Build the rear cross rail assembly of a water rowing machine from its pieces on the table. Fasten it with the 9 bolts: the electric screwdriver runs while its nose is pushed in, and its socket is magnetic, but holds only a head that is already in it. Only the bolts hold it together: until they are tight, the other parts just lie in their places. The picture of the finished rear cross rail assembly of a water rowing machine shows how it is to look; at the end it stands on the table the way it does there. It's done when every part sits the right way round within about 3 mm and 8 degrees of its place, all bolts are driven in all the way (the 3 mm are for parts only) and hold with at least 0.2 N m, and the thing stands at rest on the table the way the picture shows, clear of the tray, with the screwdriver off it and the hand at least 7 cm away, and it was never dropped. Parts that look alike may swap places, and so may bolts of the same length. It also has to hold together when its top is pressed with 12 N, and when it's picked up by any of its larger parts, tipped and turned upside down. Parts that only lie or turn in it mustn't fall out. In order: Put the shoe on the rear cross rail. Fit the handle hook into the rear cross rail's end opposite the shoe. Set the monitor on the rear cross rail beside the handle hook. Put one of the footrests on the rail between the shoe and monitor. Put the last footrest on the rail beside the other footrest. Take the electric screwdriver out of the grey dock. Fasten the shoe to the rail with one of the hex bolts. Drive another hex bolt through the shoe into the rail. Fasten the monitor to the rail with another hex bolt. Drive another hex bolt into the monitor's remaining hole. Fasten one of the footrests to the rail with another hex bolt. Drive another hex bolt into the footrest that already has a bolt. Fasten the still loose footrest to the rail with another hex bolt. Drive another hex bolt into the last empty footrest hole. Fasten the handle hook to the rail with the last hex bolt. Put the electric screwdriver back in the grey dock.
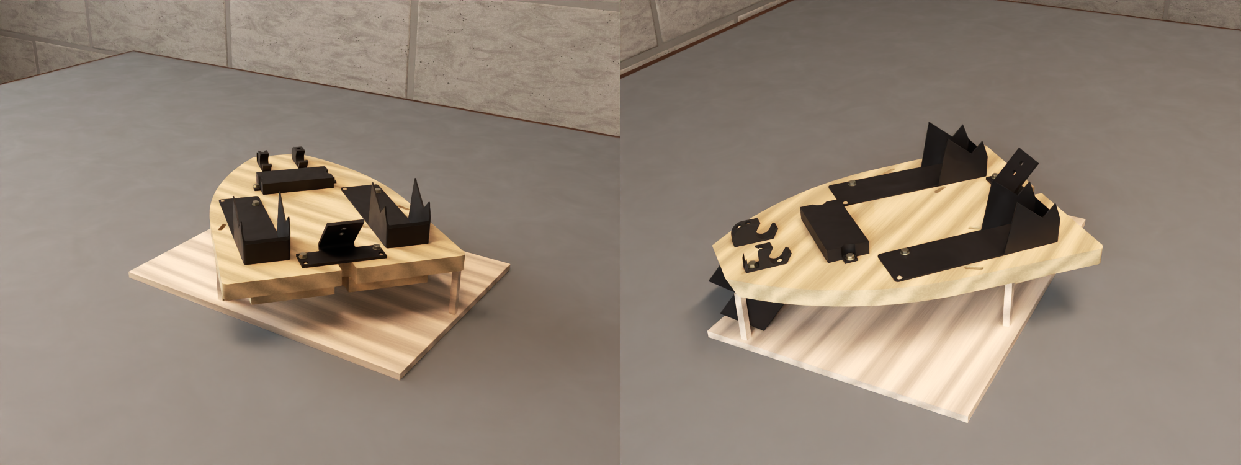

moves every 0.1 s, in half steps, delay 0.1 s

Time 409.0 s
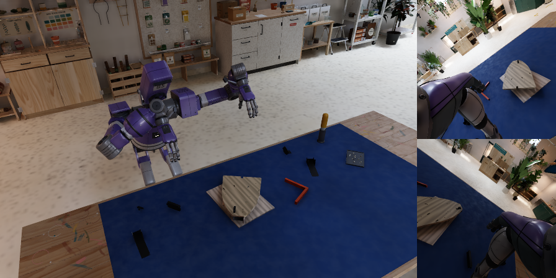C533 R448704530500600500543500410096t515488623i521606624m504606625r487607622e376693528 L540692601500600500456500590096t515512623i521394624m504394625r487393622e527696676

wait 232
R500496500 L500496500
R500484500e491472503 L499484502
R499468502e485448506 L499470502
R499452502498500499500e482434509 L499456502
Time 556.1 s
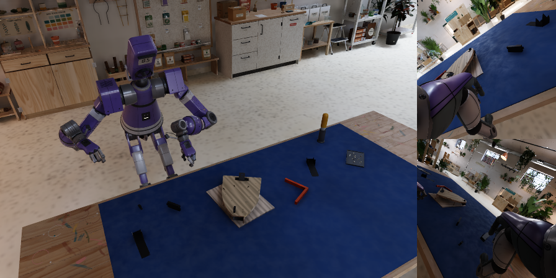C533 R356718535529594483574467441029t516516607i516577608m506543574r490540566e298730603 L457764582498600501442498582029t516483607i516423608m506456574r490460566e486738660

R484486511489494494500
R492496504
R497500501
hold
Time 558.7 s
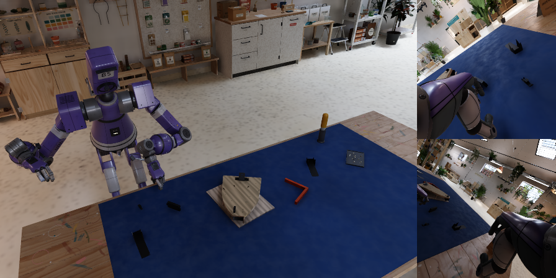C533 R313714492534591475574458448029t516516607i516577608m506543574r490540566e261733563 L418765536500600500441500581029t516483607i516423608m506456574r490460566e446738616

B515467500
B514469500
B512473500
B511475500
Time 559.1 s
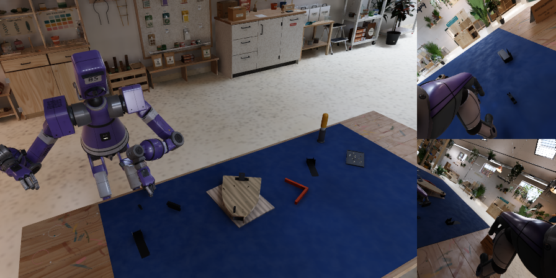C533 R303714480534591475574458448029t516516607i516577608m506543574r490540566e250733551 L408765524500600500441500581029t516483607i516423608m506456574r490460566e436738604

B509479500
B508482500
B506486500
B505490500
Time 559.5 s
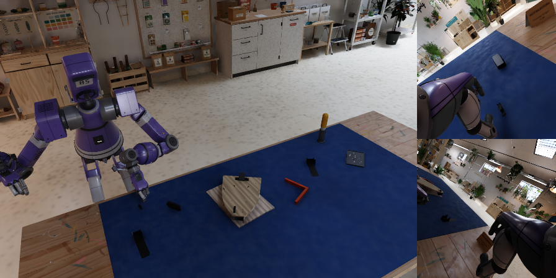C533 R297714473534591475574458448029t516516607i516577608m506543574r490540566e244733544 L402765517500600500441500581029t516483607i516423608m506456574r490460566e430738596

B503494500
hold
hold
hold
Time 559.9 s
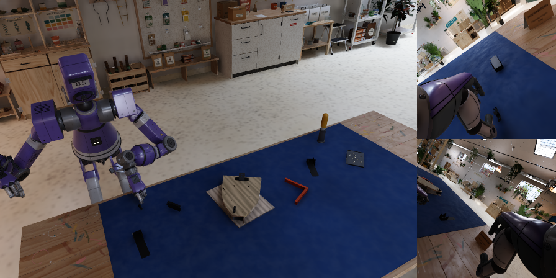C533 R295714470534591475574458448029t516516607i516577608m506543574r490540566e242733541 L400765514500600500441500581029t516483607i516423608m506456574r490460566e428738594

hold
hold
hold
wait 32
L500508500
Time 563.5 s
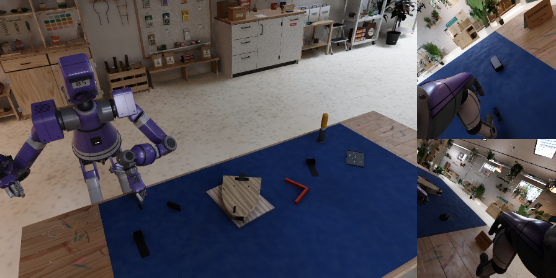C533 R295714471534591475574458448029t516516607i516577608m506543574r490540566e242733541 L400765515500600500441500581029t516483607i516423608m506456574r490460566e428738594

L499526504500498500500
L501542504500496500500
L501548504500496500500
L499546502500496500500
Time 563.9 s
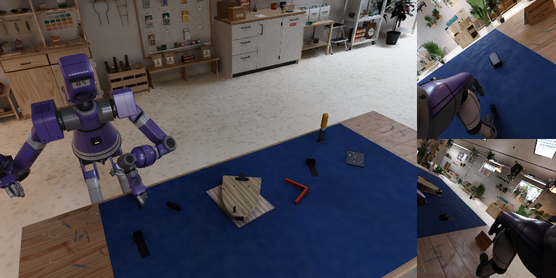C533 R295714471534591475574458448029t516516607i516577608m506543574r490540566e242733541 L400771515500600500440500580029t516483607i516423608m506456574r490460566e427739596

L497538501
L500530500
L500522500
L500514500
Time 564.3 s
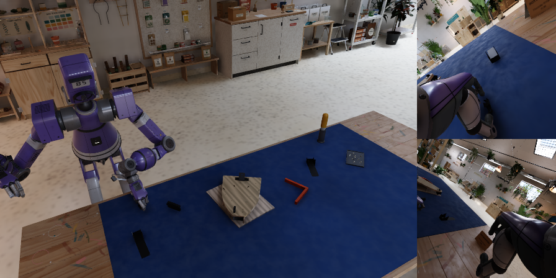C533 R295714471534591475574458448029t516516607i516577608m506543574r490540566e242733541 L400778515500600500439500579029t516483607i516423608m506456574r490460566e425741598

L498506499
hold
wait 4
L500502500
L500504500
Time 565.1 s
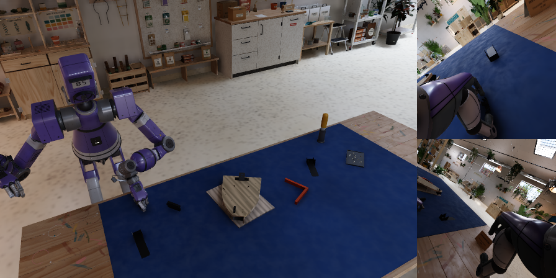C533 R295714471534591475574458448029t516516607i516577608m506543574r490540566e242733541 L399780515500600500439500579029t516483607i516423608m506456574r490460566e425741599

hold
L500502500
L500502500
L500504500
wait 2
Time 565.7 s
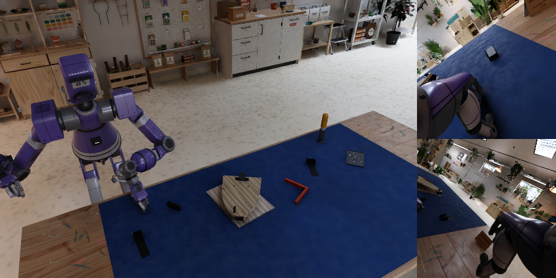C533 R295714471534591475574458448029t516516607i516577608m506543574r490540566e242733541 L399780515500600500439500579029t516483607i516423607m506456574r490460566e424741599

L500502500t500498500i500503500
Lt500495500i500505500
Lt501492500i501507500
Lt501489500i501511501
Lt501498500i501505501
Lt500504500i500500499
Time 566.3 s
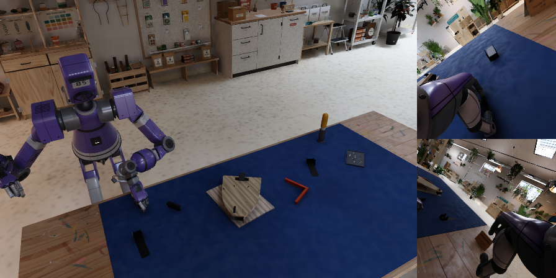C533 R295714471534591475574458448029t516516607i516577608m506543574r490540566e242733541 L399780515500600500439500579019t517476607i517429607m506456574r490460566e424741599

Lt499502498i500502498m500500498r500500499
Lt499499499m500500497r500500497
Lt500497499i501504499m500500497
Lm500500497r500500497
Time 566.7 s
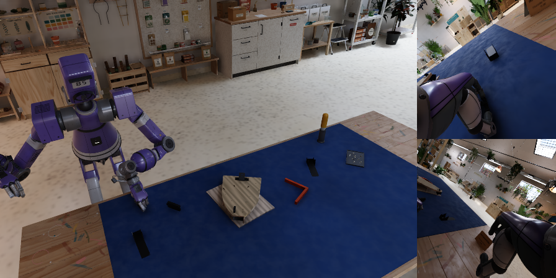C533 R295714471534591475574458448029t516516607i516577608m506543574r490540566e242733541 L399781515500600500439500579020t516479606i517431607m506456573r490460565e424741599

L500502500t501497500i501504500m500500497r500500497
Lm500500497
Lm500500497r500500497
Li500504499m500500497r500499498
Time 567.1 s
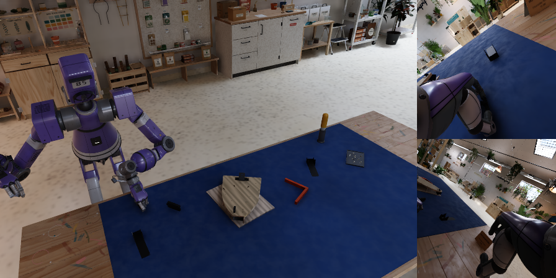C533 R295714471534591475574458448029t516516607i516577608m506543574r490540566e242733541 L399781515500600500439500579018t517477606i518431607m506456568r490460561e424741599

Lm500500497r500499498
Lm500499498e388562545
Lr500499499
L503500509
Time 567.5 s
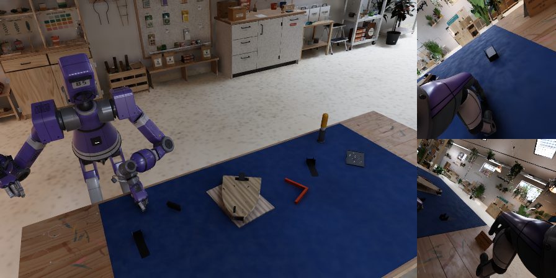C533 R295714471534591475574458448029t516516607i516577608m506543574r490540566e242733541 L399780514500600499439501580018t517477607i517431607m506456565r490459558e417746602

L504486501r500499499
L503476499
L501466498
L507454498500504500500
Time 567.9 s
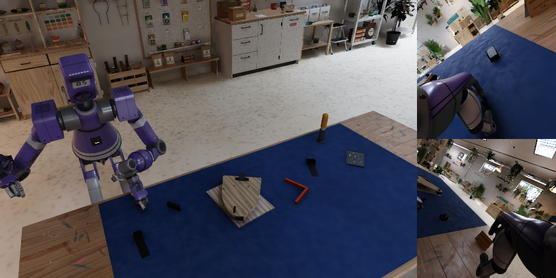C533 R295714471534591475574458448029t516516607i516577608m506543574r490540566e242733541 L400778515500600500439500579018t517477607i517431607m506455565r490458557e411749604

L522442497500508500500
L551446492498518499500
L575460489498528499500
L595468487498534499500
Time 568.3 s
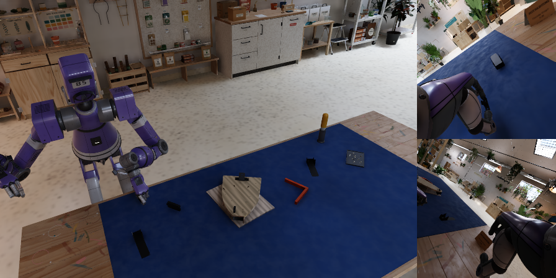C533 R295714471534591475574458448029t516516607i516577608m506543574r490540566e242733541 L404768515500600499444501583018t517477607i517431607m506455565r490458557e416747601

L601470487496536499500e587438531
L603468487496536501500t499498499
L603466487496536501500
L599468488496536501500
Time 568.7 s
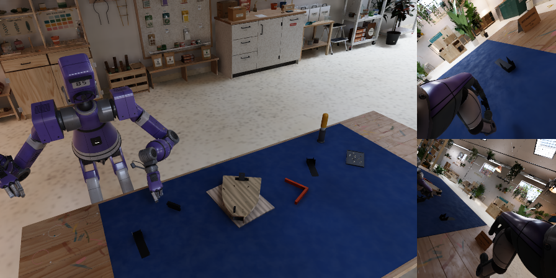C533 R295714471534591475574458448029t516516607i516577608m506543574r490540566e242733541 L424761512501600497466503594018t517476607i517431607m506455565r490458557e433735607

L597470488496536499500
L597470486496536501500
L597472486496536501500
L590472488496532501500
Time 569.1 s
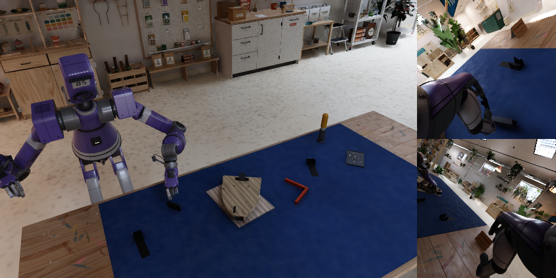C533 R295714471534591475574458448029t516516607i516577608m506543574r490540566e242733541 L445755509500600495492505600018t517476606i517431607m506455565r490458557e443722609

L579476490496528499500
L558482491496522499500
L537488495498516499500
L520494498
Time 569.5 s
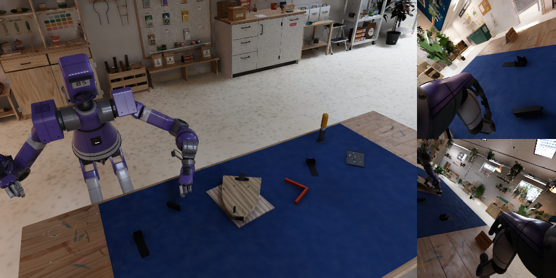C533 R295714471534591475574458448029t516516607i516577608m506543574r490540566e242733541 L461750507499600492512508599018t517476606i517431607m506455565r490458557e447717604

hold
hold
hold
L500500500
B501501500
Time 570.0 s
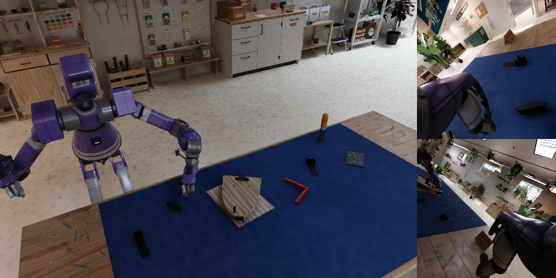C533 R295714471534591475574458448029t516516607i516577608m506543574r490540566e242733541 L464749507499600492515508598018t517476606i517431607m506455565r490458557e448716602

B504505500
Li501505498 B509510500
L503502499 B514516500
Lt500499499 B519522500
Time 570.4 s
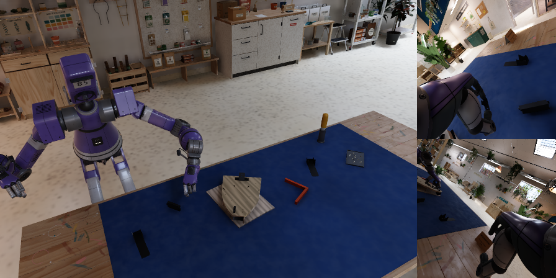C533 R298714470534590475574457448029t516516607i516577608m506543574r490540566e244733540 L467748506499600492515508598018t517476606i517432607m506455565r490458557e450716602

B523526500
B527530500
B530534500
B532537500
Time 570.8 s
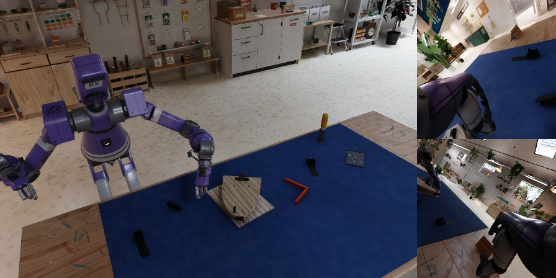C533 R312714466535590475574457448029t516516607i516577608m506543574r490540566e258733537 L481749502499600492515508599018t517476606i517432607m506455565r490458557e463716598

B532537500
Lt500499500 B532537500
B533537500
B531536500
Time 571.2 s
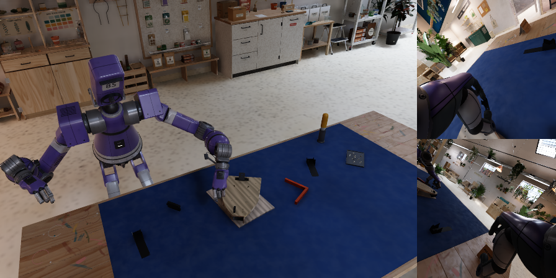C533 R332714460534591475574458448029t516516607i516577608m506543574r490540566e277733531 L501749496499600492515508598018t517476606i517432607m506455565r490458557e483716592

B530534500
B527530500
B523526500
B518521500
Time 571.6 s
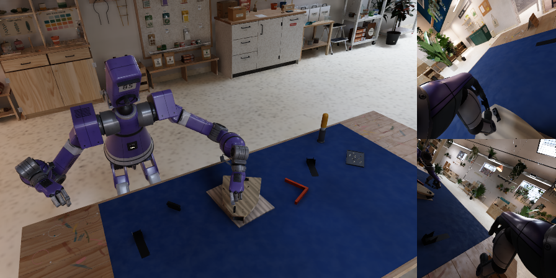C533 R350714455534591475574458448029t516516607i516577608m506543574r490540566e296733526 L519749491499600492515508599018t517476607i517432607m506455565r490458557e501716587

B514516500
B509511500
hold
hold
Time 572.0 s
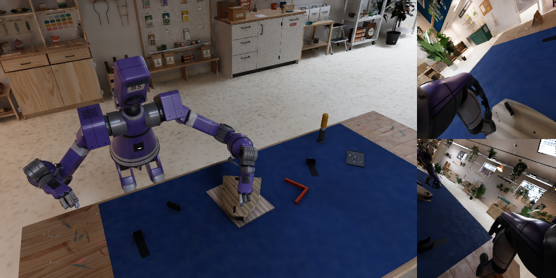C533 R358714453534591475574458448029t516516607i516577608m506543574r490540566e305733523 L527749489499600492515508599018t517476607i517432607m506455565r490458557e511716585

hold
hold
hold
hold
